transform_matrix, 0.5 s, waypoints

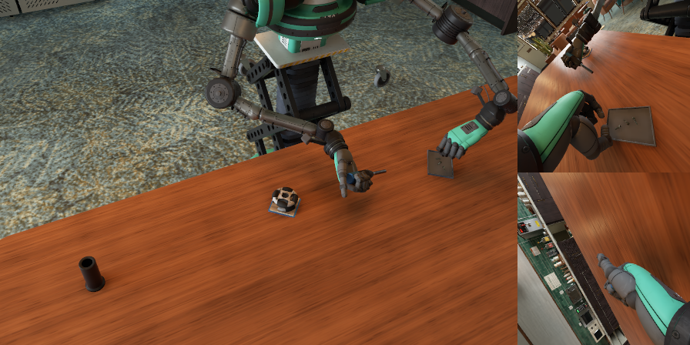R 580 -128 900, 87 29 41, 49 -33 -80, 0, tips 65 95 80, 22 46 78, 5 44 77, -11 41 74, -30 52 79. L 543 213 822, 0 -1 -100, 16 99 -2, 5, tips 17 -32 107, 18 -62 108, 7 -43 74, -10 -40 66, -22 -39 60. Base. Camera 1253 -804 1810, -63 32 -70, 44 90 2
right matrix: 0.094 0.490 0.866 0.580 -0.898 -0.335 0.287 -0.128 0.431 -0.805 0.409 0.900; gripper: 0.000; thumb: 0.065 0.095 0.080; index: 0.022 0.046 0.078; middle: 0.005 0.044 0.077; ring: -0.011 0.041 0.074; little: -0.030 0.052 0.079
left matrix: -0.987 0.161 -0.005 0.543 0.161 0.987 -0.015 0.213 0.002 -0.016 -1.000 0.822; gripper: 0.005; thumb: 0.017 -0.032 0.107; index: 0.018 -0.062 0.108; middle: 0.007 -0.043 0.074; ring: -0.010 -0.040 0.066; little: -0.022 -0.039 0.060
base: 0.000 0.000 0.000

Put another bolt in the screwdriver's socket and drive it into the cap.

right matrix: 0.096 0.490 0.866 0.580 -0.897 -0.335 0.289 -0.128 0.431 -0.805 0.408 0.900; thumb: 0.064 0.096 0.080; index: 0.022 0.046 0.076; middle: 0.005 0.045 0.074; ring: -0.011 0.042 0.072; little: -0.030 0.053 0.079
left matrix: -0.967 0.254 -0.002 0.542 0.254 0.967 -0.007 0.211 0.000 -0.008 -1.000 0.812; middle: 0.006 -0.043 0.074
